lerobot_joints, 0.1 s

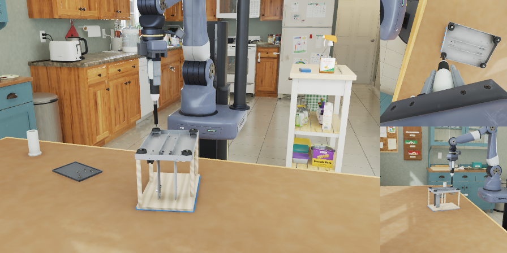R joints 5 14 92 0 74 -138, 434 -32 322, -1 0 -100, 73 69 -1, 35. Torso joints 512. Base. Camera 1422 394 484, -92 -29 -28, -30 95 0
{"j1.pos": 4.9, "j2.pos": 14.3, "j3.pos": 91.7, "j4.pos": 0.0, "j5.pos": 74.1, "j6.pos": -138.2, "grip.pos": 31, "t1.pos": 512.0, "forward.pos": 0.0, "left.pos": 0.0, "turn_left.pos": 0.0}

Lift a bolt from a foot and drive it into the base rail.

{"j1.pos": 3.6, "j2.pos": 13.9, "j3.pos": 90.2, "j4.pos": 0.1, "j5.pos": 76.2, "j6.pos": -126.1, "grip.pos": 1, "t1.pos": 512.1, "forward.pos": 0.0, "left.pos": -0.2, "turn_left.pos": 0.0}
